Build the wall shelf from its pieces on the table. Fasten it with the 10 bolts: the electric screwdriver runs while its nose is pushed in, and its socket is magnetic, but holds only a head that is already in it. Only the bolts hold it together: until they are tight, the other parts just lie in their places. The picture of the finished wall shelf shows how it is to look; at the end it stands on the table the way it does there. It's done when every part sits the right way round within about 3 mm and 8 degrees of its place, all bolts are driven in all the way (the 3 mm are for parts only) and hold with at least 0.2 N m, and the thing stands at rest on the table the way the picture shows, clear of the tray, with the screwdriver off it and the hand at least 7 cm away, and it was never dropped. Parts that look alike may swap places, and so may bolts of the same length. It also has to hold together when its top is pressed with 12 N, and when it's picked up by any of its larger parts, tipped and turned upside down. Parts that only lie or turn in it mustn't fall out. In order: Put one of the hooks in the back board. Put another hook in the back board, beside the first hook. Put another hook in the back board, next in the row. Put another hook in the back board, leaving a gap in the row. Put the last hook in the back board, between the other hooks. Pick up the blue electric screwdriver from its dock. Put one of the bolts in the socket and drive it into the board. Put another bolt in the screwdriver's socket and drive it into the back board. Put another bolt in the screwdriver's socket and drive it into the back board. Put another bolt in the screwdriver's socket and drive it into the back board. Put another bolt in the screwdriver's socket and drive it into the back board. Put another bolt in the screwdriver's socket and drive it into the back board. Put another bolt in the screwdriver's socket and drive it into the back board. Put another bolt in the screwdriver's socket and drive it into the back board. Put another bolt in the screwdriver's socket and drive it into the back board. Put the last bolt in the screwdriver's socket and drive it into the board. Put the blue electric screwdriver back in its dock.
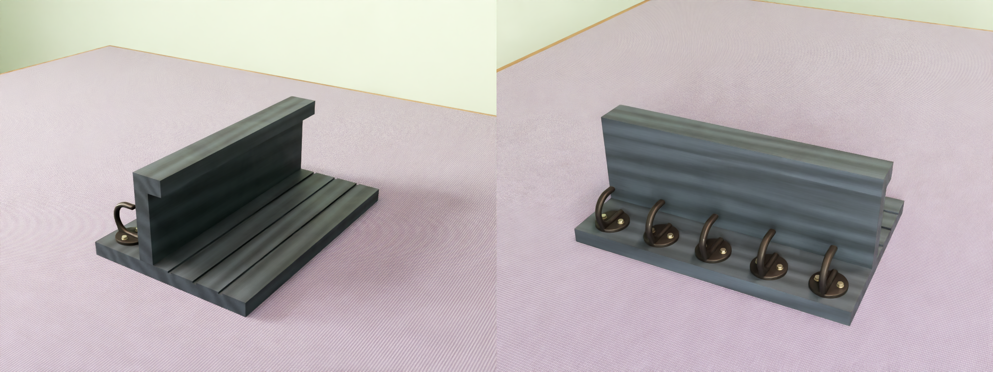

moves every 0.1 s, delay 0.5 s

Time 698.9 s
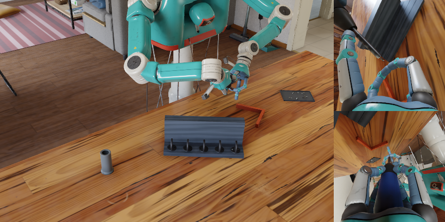C533 R555680573536562570489428569028t500480623i520500622m500521623r478500622e472661568 L570705600463562431412500547000t500505610i587500616m500496610r411500615e635654690

Rt501532478i458501464m503457465r540501469
Rt501532477i458501463m503457464r540501468
Rt501532478i458501463m503457464r540501468
Rt501532478i458501464m503457465r540501469
Rt501532478i458501464m503457465r540501469
Rt501532477i458501463m503457464r540501468
Rt501532478i458501463m503457464r540501468
Rt501532478i458501464m503457465r540501469
Rt501532478i458501464m503457465r540501469
Ri458501463m503457464r540501468
Rt501532478i458501463m503457464r540501468
Rt501532478i458501464m503457465r540501469
Rt501532478i458501464m503457465r540501469
Ri458501463m503457464r540501468
Rt501532478i458501463m503457464r540501468
Rt501532478i458501464m503457465r540501469
Rt501532478i458501464m503457465r540501469
Ri458501463m503457464r540501468
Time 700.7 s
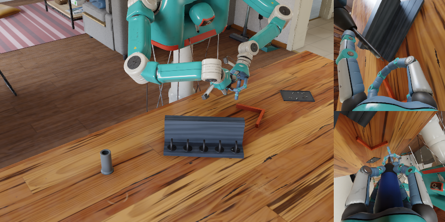C533 R555680573536562570489428569028t500480623i520500622m500521623r478500622e472661568 L570705600463562431412500547000t500505610i587500616m500496610r411500615e635654690

Rt501532478i458501463m503457464r540501468
Rt501532478i458501464m503457465r540501469
Rt501532478i458501464m503457465r540501469
Ri458501463m503457464r540501468
Rt501532478i458501463m503457464r540501468
Rt501532478i458501464m503457465r540501469
Rt501532478i458501464m503457465r540501469
Ri458501463m503457464r540501468
Rt501532478i458501463m503457464r540501468
Ri458501463m503457464r540501468
Rt501532478i458501464m503457465r540501469
Rt501532478i458501464m503457465r540501469
